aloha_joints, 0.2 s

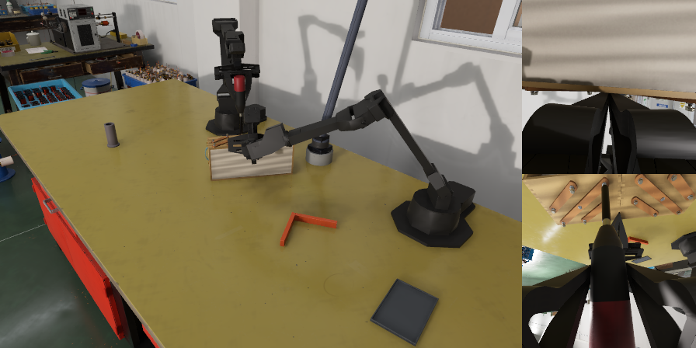R joints 59 -23 118 0 38 2, 262 -141 268, 39 63 -67, -84 54 2, 36. L joints 50 40 74 77 72 -109, 272 -75 135, -58 -75 -31, 79 -61 -1, 0. Camera 1002 781 664, -58 -64 -50, -74 67 1
[0.870, 0.697, 1.289, 1.350, 1.258, -1.910, 0.00, 1.023, -0.408, 2.056, -0.006, 0.655, 0.032, 0.54]

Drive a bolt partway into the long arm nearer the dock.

[0.870, 0.697, 1.289, 1.350, 1.258, -1.910, 0.00, 1.022, -0.408, 2.046, -0.002, 0.669, 0.026, 0.39]
